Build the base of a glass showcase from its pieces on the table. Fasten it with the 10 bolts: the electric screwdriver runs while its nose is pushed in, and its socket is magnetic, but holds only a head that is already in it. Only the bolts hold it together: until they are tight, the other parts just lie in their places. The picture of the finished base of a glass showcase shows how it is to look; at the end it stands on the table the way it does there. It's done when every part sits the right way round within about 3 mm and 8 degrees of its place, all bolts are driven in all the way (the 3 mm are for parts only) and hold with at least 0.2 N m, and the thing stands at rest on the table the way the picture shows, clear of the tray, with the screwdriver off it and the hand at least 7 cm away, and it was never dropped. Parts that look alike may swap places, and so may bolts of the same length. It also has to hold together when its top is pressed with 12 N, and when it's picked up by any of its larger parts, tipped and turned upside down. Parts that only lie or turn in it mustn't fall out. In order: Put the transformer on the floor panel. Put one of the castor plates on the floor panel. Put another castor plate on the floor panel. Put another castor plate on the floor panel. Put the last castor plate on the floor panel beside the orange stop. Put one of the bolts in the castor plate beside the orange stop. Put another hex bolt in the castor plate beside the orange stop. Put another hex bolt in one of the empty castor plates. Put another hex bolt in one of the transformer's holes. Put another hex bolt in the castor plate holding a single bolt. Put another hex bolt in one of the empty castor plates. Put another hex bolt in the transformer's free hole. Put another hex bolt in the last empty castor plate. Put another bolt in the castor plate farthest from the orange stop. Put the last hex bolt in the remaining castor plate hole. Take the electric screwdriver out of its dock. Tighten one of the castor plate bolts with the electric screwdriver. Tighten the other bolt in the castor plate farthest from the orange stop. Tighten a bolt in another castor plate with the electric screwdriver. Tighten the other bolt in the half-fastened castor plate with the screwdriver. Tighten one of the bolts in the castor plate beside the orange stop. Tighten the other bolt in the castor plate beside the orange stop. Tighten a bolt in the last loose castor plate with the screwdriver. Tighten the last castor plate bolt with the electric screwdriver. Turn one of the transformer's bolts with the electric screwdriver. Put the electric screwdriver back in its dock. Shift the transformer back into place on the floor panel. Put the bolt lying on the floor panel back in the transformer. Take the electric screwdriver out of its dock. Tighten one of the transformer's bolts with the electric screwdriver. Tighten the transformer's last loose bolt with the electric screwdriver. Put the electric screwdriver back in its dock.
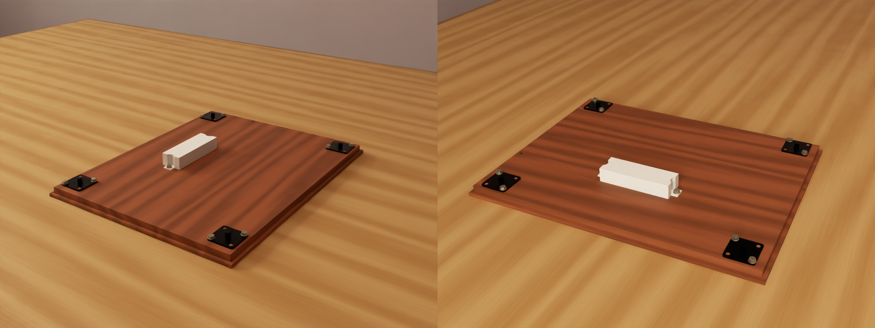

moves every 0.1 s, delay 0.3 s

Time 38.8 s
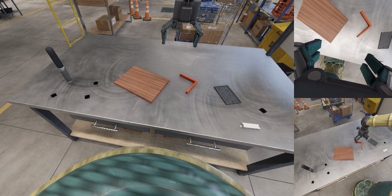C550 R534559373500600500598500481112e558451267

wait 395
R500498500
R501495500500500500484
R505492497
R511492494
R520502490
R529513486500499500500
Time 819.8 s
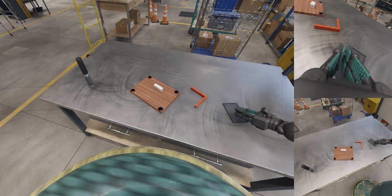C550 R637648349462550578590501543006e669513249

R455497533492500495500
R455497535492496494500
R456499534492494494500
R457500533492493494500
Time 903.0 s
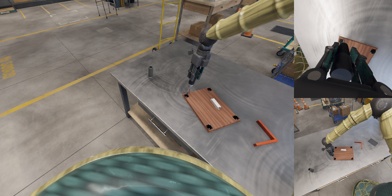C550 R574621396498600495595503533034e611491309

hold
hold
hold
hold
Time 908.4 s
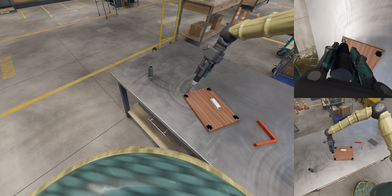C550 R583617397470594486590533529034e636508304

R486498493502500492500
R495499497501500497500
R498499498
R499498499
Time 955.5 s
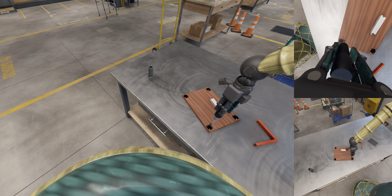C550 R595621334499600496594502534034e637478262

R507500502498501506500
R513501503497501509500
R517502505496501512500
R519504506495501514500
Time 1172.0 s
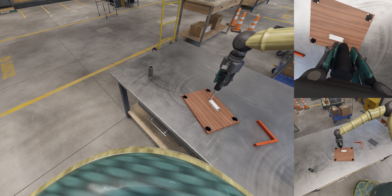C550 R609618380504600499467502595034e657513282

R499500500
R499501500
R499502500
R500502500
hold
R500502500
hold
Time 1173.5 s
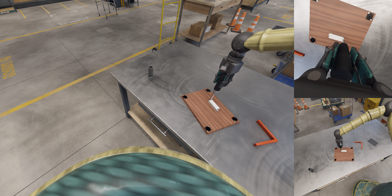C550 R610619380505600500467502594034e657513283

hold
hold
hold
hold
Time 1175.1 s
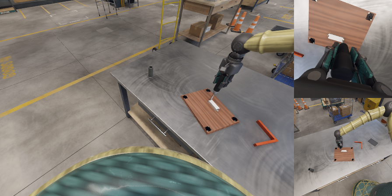C550 R609621380504600500467502595034e657514283

hold
hold
hold
hold
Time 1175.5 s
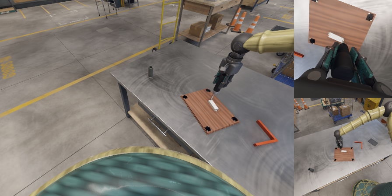C550 R609621380504600499467502594034e657514283

R500504501
hold
R501504500
hold
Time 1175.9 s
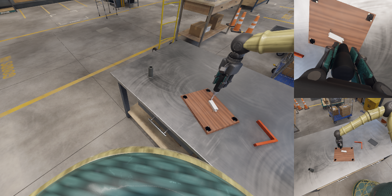C550 R609621380504600499467502595034e657514283

hold
hold
hold
hold
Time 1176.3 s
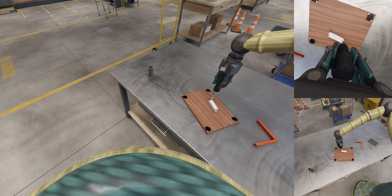C550 R609621380504600499467502595034e657514283

hold
hold
hold
hold
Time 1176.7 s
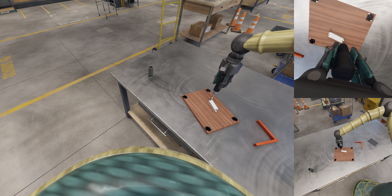C550 R609621380504600499467502595034e657514283

hold
hold
hold
hold
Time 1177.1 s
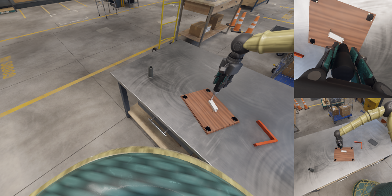C550 R609621380504600499467502595034e657514283

hold
hold
hold
hold
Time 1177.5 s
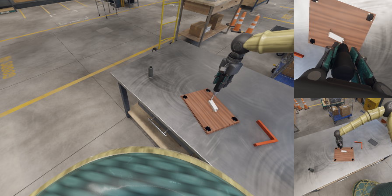C550 R609621380504600499467502595034e657514283

hold
hold
hold
hold
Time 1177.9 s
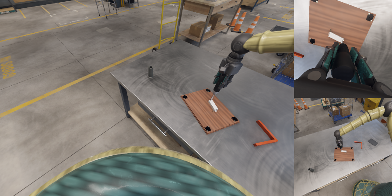C550 R609621380504600499467502595034e657514283

hold
hold
hold
hold
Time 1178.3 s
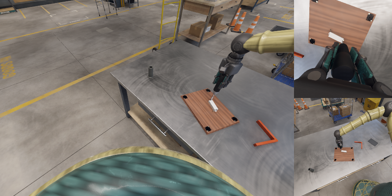C550 R609621380504600499467502595034e657514283

hold
hold
hold
hold
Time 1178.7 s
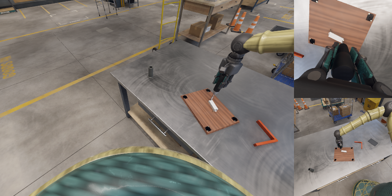C550 R609621380504600499467502595034e657514283

hold
hold
hold
hold
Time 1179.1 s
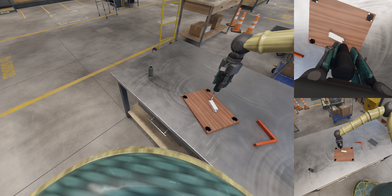C550 R609621380504600499467502595034e657514283

hold
hold
hold
hold
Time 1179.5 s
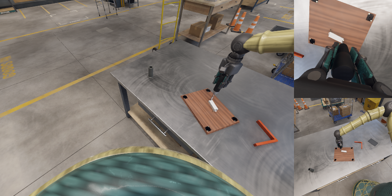C550 R609621380504600499467502595034e657514283

hold
hold
hold
hold
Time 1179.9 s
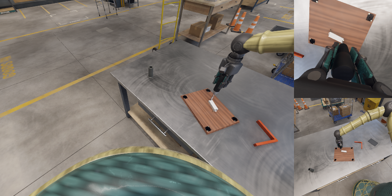C550 R609621380504600499467502595034e657514283

hold
hold
hold
hold
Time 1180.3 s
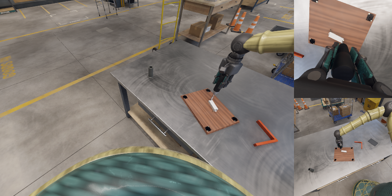C550 R609621380504600499467502595034e657514283

hold
hold
hold
hold
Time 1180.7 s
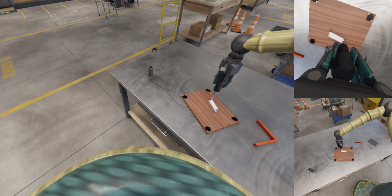C550 R609621380504600499467502595034e657514283

hold
hold
hold
hold
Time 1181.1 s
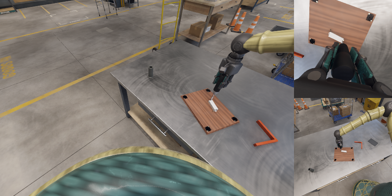C550 R609621380504600499467502595034e657514283

hold
hold
hold
hold
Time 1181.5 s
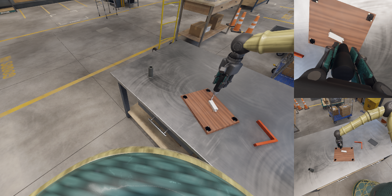C550 R609621380504600499467502595034e657514283

hold
hold
hold
hold
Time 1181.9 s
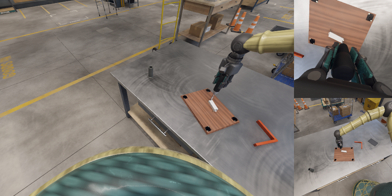C550 R609621380504600499467502595034e657514283

hold
hold
hold
hold
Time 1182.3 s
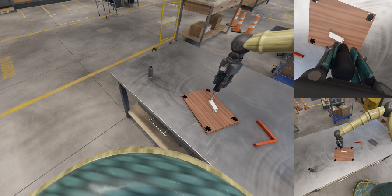C550 R609621380504600499467502595034e657514283

hold
hold
R500502500
R500500500
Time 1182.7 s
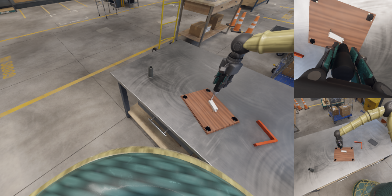C550 R609621380504600499467502595034e657514283

R500499500
R500499500
R500498500
R500496501
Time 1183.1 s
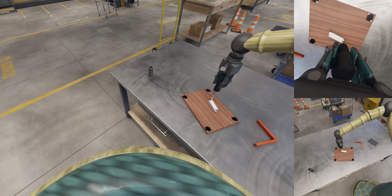C550 R609621380504600499467502595034e657514283

R500495501
R499493500
R499494499
R499495499
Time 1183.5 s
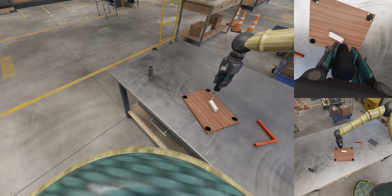C550 R609620380504600499467502595034e657513282

hold
hold
hold
hold
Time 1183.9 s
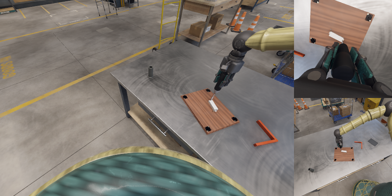C550 R609618380504600499467502595034e657513282

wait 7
R499496500
R499494500
R499492500
R499491499
R498491500
R497493500e501501499
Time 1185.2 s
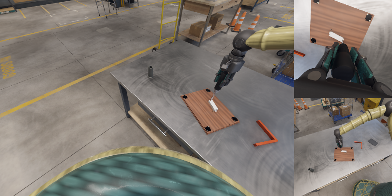C550 R609617380504600499467502595034e656512281

R495495500
R493498499
R494498499
R496498499
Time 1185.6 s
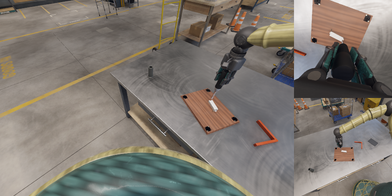C550 R609614380504600499467502595034e656512281

hold
hold
hold
hold
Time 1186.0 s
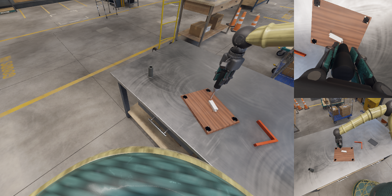C550 R607614380504600499467502595034e656511281

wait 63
R500498500500500501500
R500498500500500503500
R500498500500500504500
R500498500499500504500
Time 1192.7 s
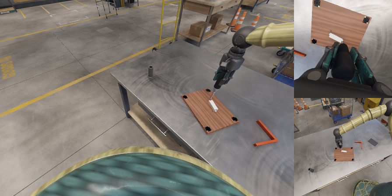C550 R607614380504600499467502595034e656511281

hold
R500498500500500501500
hold
R499498499
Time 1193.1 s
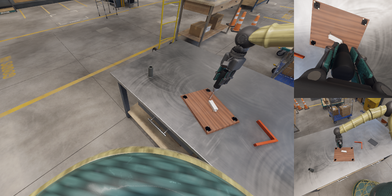C550 R607614380498600498467501595034e658513280

hold
hold
hold
hold
hold
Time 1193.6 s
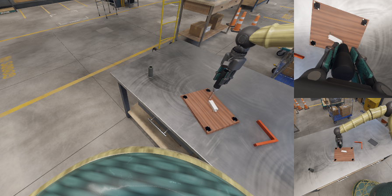C550 R607614380498600499467501595034e658514280

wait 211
R499495500
R499490500
R499479500
R498469500
R495461502500499500500e496489494
R491460505500498500500
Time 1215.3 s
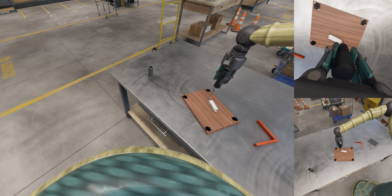C550 R607613380498600499467501595034e658513279

R483468512500496500500
R474478518500494499500
R466488524500493499500e477493529
R460494527500491500500
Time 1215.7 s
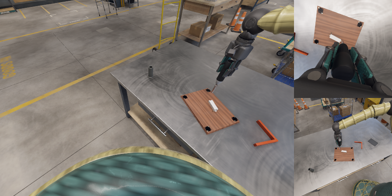C550 R605598381497600499466500594034e656508277

R457498528500490500500
R455499529500490500500e470499538
R453500530500490500500
R455500531501490501500
